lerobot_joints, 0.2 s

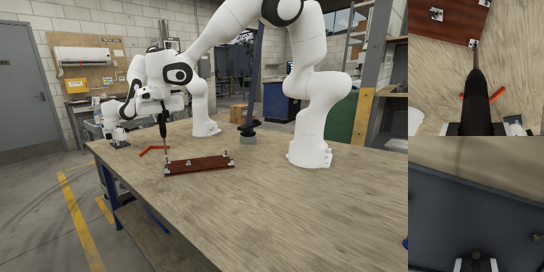R joints -50 40 21 118 -30 28 -23, 573 -624 776, 0 0 -100, -27 96 0, 6. L joints 8 22 36 111 4 44 -70, 512 -90 995, -9 -27 -96, 94 -33 0, 28. Camera 923 667 1168, -62 -72 -30, -74 67 -7
{"right_j1.pos": -50.4, "right_j2.pos": 39.5, "right_j3.pos": 21.3, "right_j4.pos": 117.6, "right_j5.pos": -29.6, "right_j6.pos": 28.1, "right_j7.pos": -22.9, "right_grip.pos": 7, "left_j1.pos": 8.4, "left_j2.pos": 22.3, "left_j3.pos": 36.1, "left_j4.pos": 111.1, "left_j5.pos": 3.5, "left_j6.pos": 44.2, "left_j7.pos": -69.9, "left_grip.pos": 35}

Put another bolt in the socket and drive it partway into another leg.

{"right_j1.pos": -50.4, "right_j2.pos": 39.5, "right_j3.pos": 21.3, "right_j4.pos": 117.6, "right_j5.pos": -29.5, "right_j6.pos": 28.1, "right_j7.pos": -22.9, "right_grip.pos": 12, "left_j1.pos": 8.4, "left_j2.pos": 22.2, "left_j3.pos": 36.2, "left_j4.pos": 111.1, "left_j5.pos": 3.5, "left_j6.pos": 44.2, "left_j7.pos": -70.0, "left_grip.pos": 0}
